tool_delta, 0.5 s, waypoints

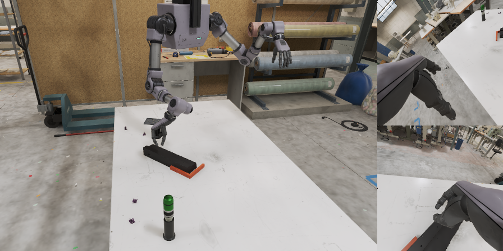R -138 700 1179, 7 94 -33, -97 14 21, 4, tips 15 33 124, 22 60 126, 5 44 74, -11 40 66, -27 38 59. L 548 371 1598, 0 100 0, -18 0 98, 96, tips 15 12 123, 26 -105 124, 5 -106 125, -16 -106 122, -40 -102 103. Base. Camera 831, 1 45 89, 100 -2 0

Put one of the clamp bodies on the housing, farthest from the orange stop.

R500500500500500500499t500500500i501500500m500500500r500500500l500500500 L500500500 B517484494
